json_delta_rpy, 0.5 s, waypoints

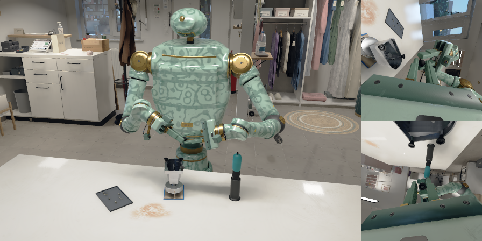R 437 29 231, 24 86 -46, -94 8 -33, 23. L 438 50 236, 0 -97 -26, -34 -24 91, 18. Base. Camera 1554 244 735, -92 -18 -35, -19 98 0

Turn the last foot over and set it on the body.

{"right": {"position": {"x": -0.5, "y": -0.4, "z": 0.9}, "rotation": {"roll": 0.0, "pitch": 0.0, "yaw": -0.1}, "grip": 0.13}, "left": {"position": {"x": 0.1, "y": 0.0, "z": 0.0}, "grip": 0.14}, "base": {"forward": 0.0, "left": -0.2, "turn_left": 0.0}}
